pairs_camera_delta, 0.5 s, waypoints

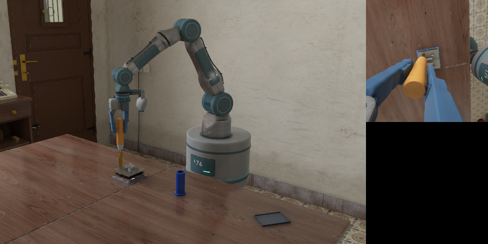R -273 36 1803, -2 96 27, 92 -9 39, 32. Base. Camera 1505, 1 -96 -27

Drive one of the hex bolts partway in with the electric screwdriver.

position x=+2 y=+1 z=-1 rotation rx=+0.1 ry=+0.0 rz=+0.1 grip=-32
